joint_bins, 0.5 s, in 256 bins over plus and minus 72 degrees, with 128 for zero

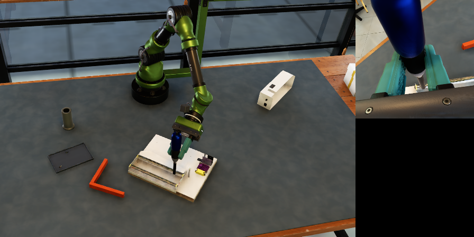R joints -24 28 -11 108 -105 51 -64, 542 -17 181, 69 -57 -44, -64 -76 -2, 30. Camera 1477 -307 1243, -70 21 -68, 23 97 7

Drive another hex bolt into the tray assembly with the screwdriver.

126 134 128 128 122 130 135 53
